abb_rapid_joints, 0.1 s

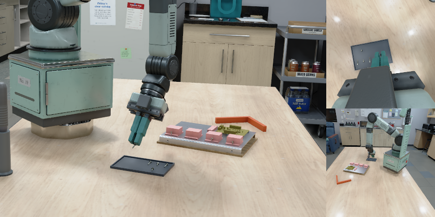R joints -24 53 1 126 98 -36 -14, 367 -2 67, 18 -55 -82, -88 -46 11, 6. Camera 1439 -890 502, -71 66 -24, 67 74 4
MoveAbsJ [-23.9,52.6,0.8,125.8,98.4,-36.2,-14.0], vmax, fine, tool0;
g_MoveTo 6.0;

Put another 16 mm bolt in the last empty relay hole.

MoveAbsJ [-11.8,47.8,12.5,123.1,113.8,-29.5,-35.2], vmax, fine, tool0;
g_MoveTo 0.1;
